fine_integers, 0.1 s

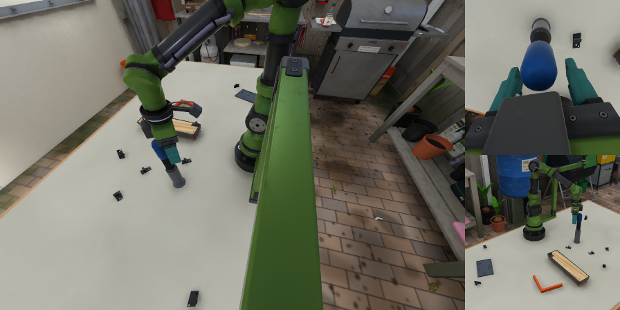R 240 175 182, 4 3 -100, 60 -80 0, 64. Camera -3 427 540, 14 -60 -78, -97 -23 0
23950,17534,18209,-29662,-9857,-695,6419

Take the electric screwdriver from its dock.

25638,18644,17509,-29657,-9850,-755,6419
